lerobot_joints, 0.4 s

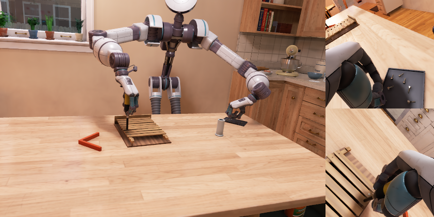R joints 93 60 -81 75 82 -50 -5, 828 -489 148, -9 -9 -99, 94 33 -11, 20, tips 22 39 153, 34 78 154, 9 81 154. L joints 72 41 -60 73 103 -83 -76, 685 223 31, -18 -2 -98, 18 98 -5, 0, tips 24 -50 133, 28 -64 135, 9 -54 88. Torso joints 490. Base. Camera 2050 -702 539, -91 30 -29, 29 96 8
{"right_j1.pos": 93.3, "right_j2.pos": 59.7, "right_j3.pos": -80.9, "right_j4.pos": 75.1, "right_j5.pos": 81.7, "right_j6.pos": -50.3, "right_j7.pos": -4.9, "right_grip.pos": 17, "right_thumb_x.pos": 22.0, "right_thumb_y.pos": 38.9, "right_thumb_z.pos": 152.8, "right_index_x.pos": 33.7, "right_index_y.pos": 78.1, "right_index_z.pos": 154.5, "right_middle_x.pos": 9.1, "right_middle_y.pos": 80.5, "right_middle_z.pos": 153.8, "left_j1.pos": 71.9, "left_j2.pos": 40.9, "left_j3.pos": -59.7, "left_j4.pos": 73.4, "left_j5.pos": 103.2, "left_j6.pos": -82.7, "left_j7.pos": -76.4, "left_grip.pos": 0, "left_thumb_x.pos": 23.8, "left_thumb_y.pos": -49.6, "left_thumb_z.pos": 133.1, "left_index_x.pos": 28.0, "left_index_y.pos": -63.9, "left_index_z.pos": 134.8, "left_middle_x.pos": 8.7, "left_middle_y.pos": -54.4, "left_middle_z.pos": 88.1, "t1.pos": 489.9, "forward.pos": 0.0, "left.pos": 0.0, "turn_left.pos": 0.0}

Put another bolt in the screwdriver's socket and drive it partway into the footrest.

{"right_j1.pos": 93.4, "right_j2.pos": 59.2, "right_j3.pos": -80.8, "right_j4.pos": 74.5, "right_j5.pos": 81.9, "right_j6.pos": -50.8, "right_j7.pos": -5.2, "right_grip.pos": 5, "right_thumb_x.pos": 22.8, "right_thumb_y.pos": 61.5, "right_thumb_z.pos": 145.1, "right_index_x.pos": 31.9, "right_index_y.pos": 68.8, "right_index_z.pos": 151.8, "right_middle_x.pos": 8.1, "right_middle_y.pos": 67.1, "right_middle_z.pos": 148.6, "left_j1.pos": 71.9, "left_j2.pos": 40.9, "left_j3.pos": -59.7, "left_j4.pos": 73.4, "left_j5.pos": 103.1, "left_j6.pos": -82.7, "left_j7.pos": -76.4, "left_grip.pos": 0, "left_thumb_x.pos": 24.3, "left_thumb_y.pos": -51.4, "left_thumb_z.pos": 132.4, "left_index_x.pos": 28.0, "left_index_y.pos": -63.8, "left_index_z.pos": 134.0, "left_middle_x.pos": 8.7, "left_middle_y.pos": -54.4, "left_middle_z.pos": 87.9, "t1.pos": 489.9, "forward.pos": 0.0, "left.pos": 0.0, "turn_left.pos": 0.0}
